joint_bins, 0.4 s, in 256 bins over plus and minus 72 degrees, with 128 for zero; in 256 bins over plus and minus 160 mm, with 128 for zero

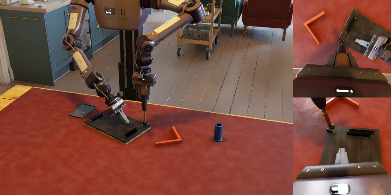R joints 35 5 -76 54 -30 -10 -155, 433 158 31, 11 64 -76, 99 -17 0, 0. L joints 89 55 -117 107 -63 -9 -39, 416 254 191, 1 0 -100, 0 -100 0, 34. Torso joints 878. Base. Camera 1922 746 1007, -85 -27 -46, -30 95 -1

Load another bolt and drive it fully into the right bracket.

128 128 128 128 128 128 128 0 126 127 127 126 130 127 127 0 128 128 128 128
